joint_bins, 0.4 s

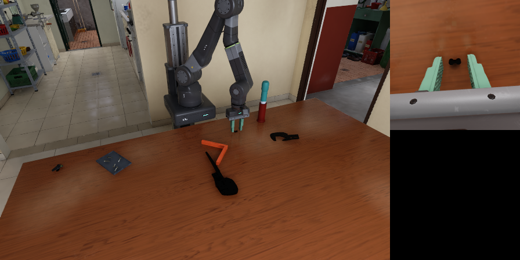R joints -35 42 114 0 25 37, 389 147 24, -1 -1 -100, -4 -100 1, 36. Torso joints 420. Base. Camera 1305 -374 703, -80 25 -55, 33 94 -4

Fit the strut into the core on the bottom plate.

128 132 128 128 124 128 83 128 128 128 128
